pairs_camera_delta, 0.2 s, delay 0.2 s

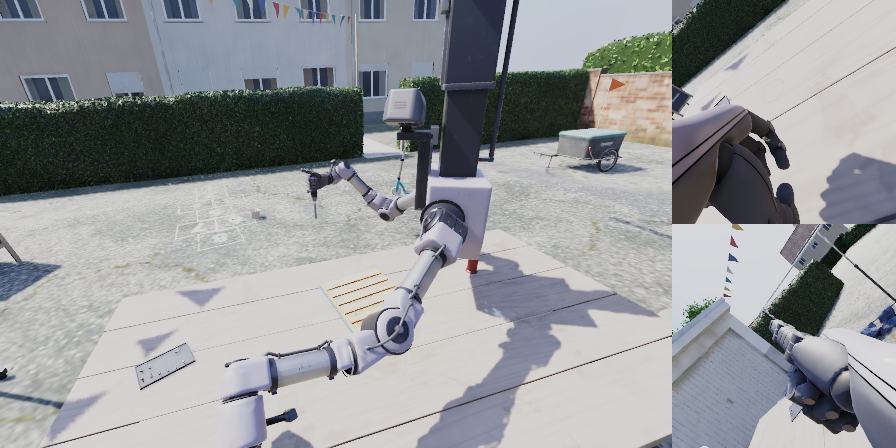R -103 -181 1361, 3 39 -92, -100 1 -2, 0, tips 65 95 80, 21 35 65, 5 32 60, -11 30 59, -28 42 71. L -175 462 666, 4 91 41, 44 35 -83, 5, tips 15 -32 109, 22 -60 109, 5 -44 74, -11 -40 66, -27 -38 59. Base. Camera 734, -5 -91 -41

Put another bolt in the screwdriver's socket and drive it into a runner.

R: position x=+1 y=-1 z=+1 rotation rx=+0.3 ry=-0.1 rz=+0.0 thumb thumb_x=-1 thumb_y=+0 thumb_z=+0 index index_x=+0 index_y=+2 index_z=-4 middle middle_x=+0 middle_y=+4 middle_z=-3 ring ring_x=+0 ring_y=+2 ring_z=-3 little little_x=+0 little_y=+0 little_z=-1 | L: position x=+1 y=+0 z=+2 rotation rx=+0.1 ry=+0.0 rz=-0.1 thumb thumb_x=+0 thumb_y=+0 thumb_z=+0 index index_x=-1 index_y=+1 index_z=+0 middle middle_x=+0 middle_y=+0 middle_z=+0 ring ring_x=+0 ring_y=+0 ring_z=-1 little little_x=+0 little_y=+0 little_z=-1 | base forward=+34 left=+66 turn_left=-10.0
